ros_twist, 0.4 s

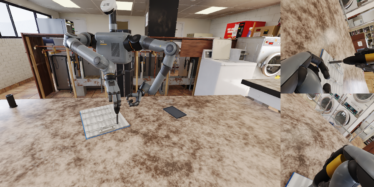R 546 233 906, 1 4 -100, 83 56 3, 27, tips 18 27 123, 26 71 124, 6 69 123, -14 42 56. L 390 237 853, 65 -76 5, -63 -50 59, 1, tips 17 -34 108, 25 -59 109, 6 -44 75, -13 -40 66. Base. Camera 1150 526 1245, -90 -23 -38, -26 97 2

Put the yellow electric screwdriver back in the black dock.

right_twist: {linear: {x: -0.001, y: 0.002, z: 0.024}, angular: {x: 0.00, y: 0.00, z: 0.00}}
right_gripper: {position: 0.011}
right_thumb: {thumb_x: -0.003, thumb_y: 0.000, thumb_z: 0.000}
right_index: {index_x: 0.000, index_y: 0.000, index_z: 0.000}
right_middle: {middle_x: 0.000, middle_y: 0.000, middle_z: 0.000}
right_ring: {ring_x: 0.000, ring_y: 0.000, ring_z: 0.000}
left_twist: {linear: {x: 0.000, y: 0.000, z: 0.000}, angular: {x: 0.00, y: 0.00, z: 0.00}}
left_gripper: {position: 0.001}
left_thumb: {thumb_x: 0.000, thumb_y: 0.000, thumb_z: 0.000}
left_index: {index_x: 0.000, index_y: 0.000, index_z: 0.000}
left_middle: {middle_x: 0.000, middle_y: 0.000, middle_z: 0.000}
left_ring: {ring_x: 0.000, ring_y: 0.000, ring_z: 0.000}
cmd_vel: {linear: {x: 0.000, y: 0.000}, angular: {z: 0.000}}
